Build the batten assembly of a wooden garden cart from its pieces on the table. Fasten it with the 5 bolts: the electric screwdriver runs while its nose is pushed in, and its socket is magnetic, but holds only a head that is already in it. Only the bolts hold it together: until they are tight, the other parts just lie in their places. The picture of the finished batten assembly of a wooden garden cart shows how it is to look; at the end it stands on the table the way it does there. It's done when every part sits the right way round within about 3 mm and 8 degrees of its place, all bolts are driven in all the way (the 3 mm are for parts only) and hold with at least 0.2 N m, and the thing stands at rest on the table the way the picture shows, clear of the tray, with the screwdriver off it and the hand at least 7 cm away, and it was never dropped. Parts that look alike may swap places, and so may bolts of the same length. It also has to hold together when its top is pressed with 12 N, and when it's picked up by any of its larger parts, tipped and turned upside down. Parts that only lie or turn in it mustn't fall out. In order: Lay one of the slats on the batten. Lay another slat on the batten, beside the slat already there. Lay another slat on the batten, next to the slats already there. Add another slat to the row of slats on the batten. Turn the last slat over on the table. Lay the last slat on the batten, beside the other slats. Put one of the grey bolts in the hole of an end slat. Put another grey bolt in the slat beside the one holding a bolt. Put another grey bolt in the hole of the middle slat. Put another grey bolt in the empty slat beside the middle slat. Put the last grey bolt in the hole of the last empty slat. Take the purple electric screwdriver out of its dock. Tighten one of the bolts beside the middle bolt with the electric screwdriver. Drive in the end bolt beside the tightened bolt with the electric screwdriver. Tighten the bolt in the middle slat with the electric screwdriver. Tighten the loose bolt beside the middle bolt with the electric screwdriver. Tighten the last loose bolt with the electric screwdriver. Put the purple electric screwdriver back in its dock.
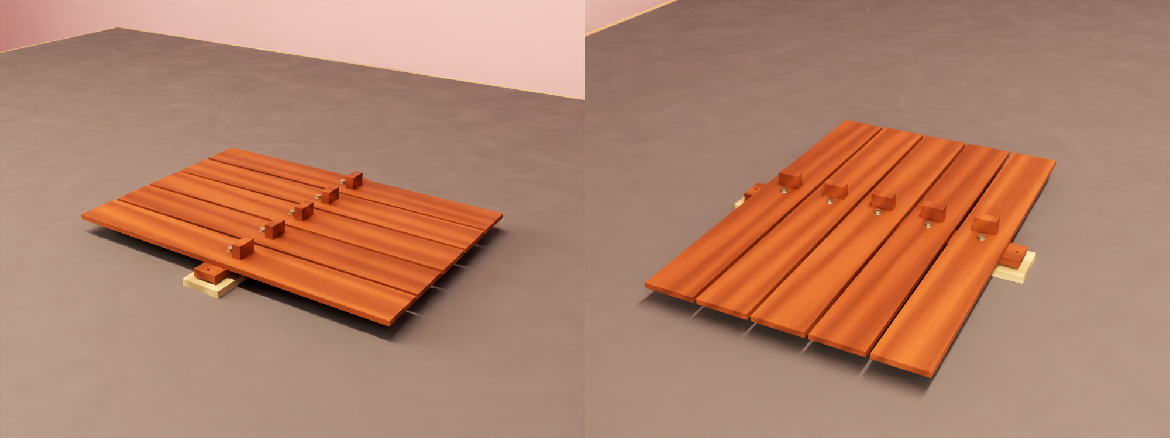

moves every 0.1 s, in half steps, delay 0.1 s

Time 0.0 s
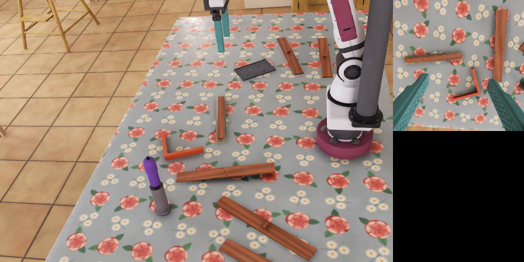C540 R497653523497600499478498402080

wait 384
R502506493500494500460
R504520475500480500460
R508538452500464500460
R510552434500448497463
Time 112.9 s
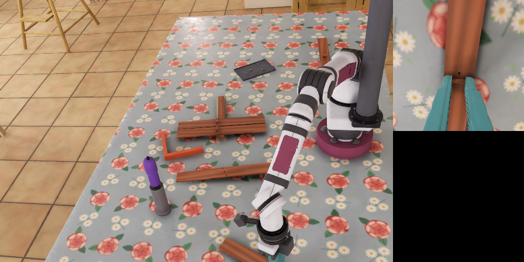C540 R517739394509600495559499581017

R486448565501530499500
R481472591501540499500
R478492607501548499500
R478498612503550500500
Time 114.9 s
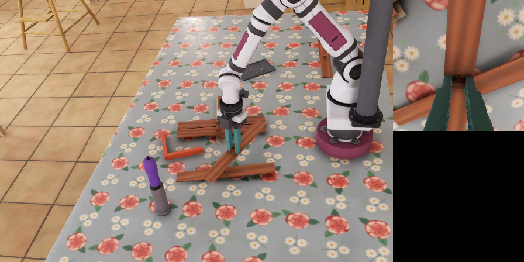C540 R495729497495599490574497433017

R478500615503550500500
R478498615503552500500
R477498614503552500500
R477500614503552500500
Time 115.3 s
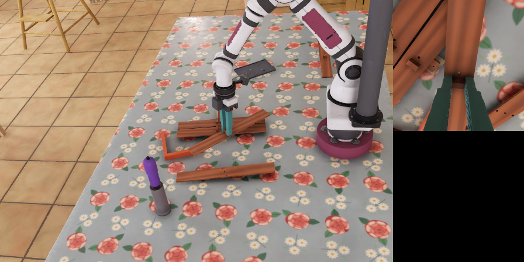C540 R491729520493599493546497411017

R477500614504552502500
R477498614503552500500
R480506602503546500500
R484522583503538500500
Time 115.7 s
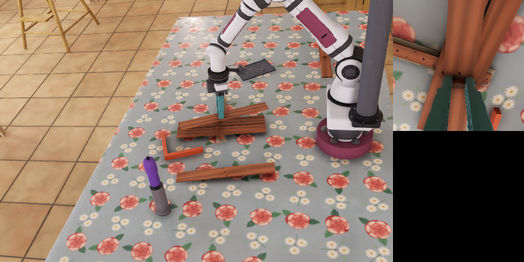C540 R486729542491599496512497401017

R489534556503526500500
R493536531503514500500
R497530511
hold
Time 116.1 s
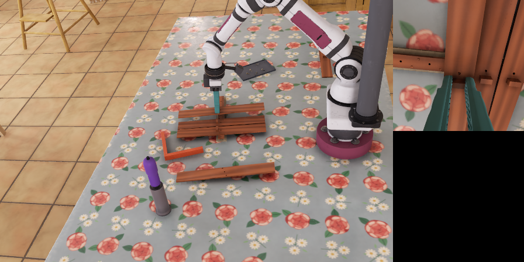C540 R484736552491600498497498400017

hold
hold
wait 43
R500506500
R500510500
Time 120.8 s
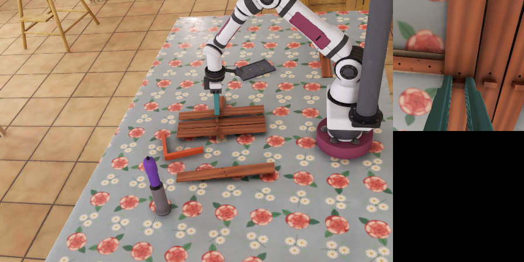C540 R484737552491600499496499400017

R500512500
R500510500
R500508500
R499508499
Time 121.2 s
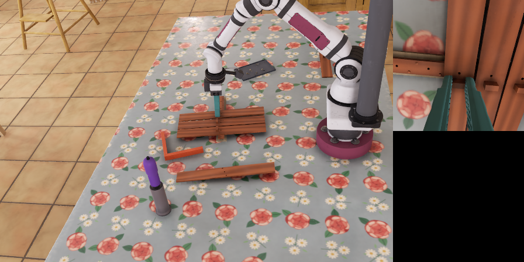C540 R484739552491600499497499400017

hold
hold
hold
hold
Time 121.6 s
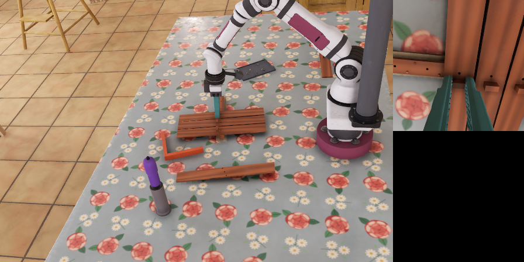C540 R483740552490600499496499400017

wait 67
R500502500500498500515
R500502500500498500512
R500502500500500500500
hold
